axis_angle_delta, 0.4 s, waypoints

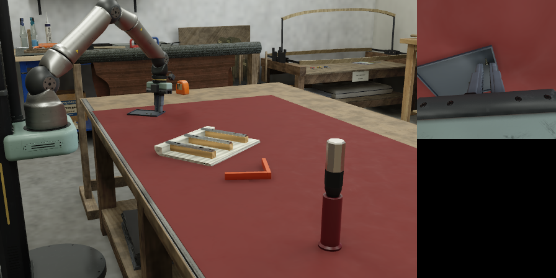R 535 265 21, -9 -8 -99, 63 -78 0, 10. Base. Camera -31 -1828 496, 34 90 -28, 93 -36 -2

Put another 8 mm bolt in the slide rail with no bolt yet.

position: -0.2 0.3 -0.2; rotation: 0.00 0.00 -1.00 8.0; gripper: 1.0
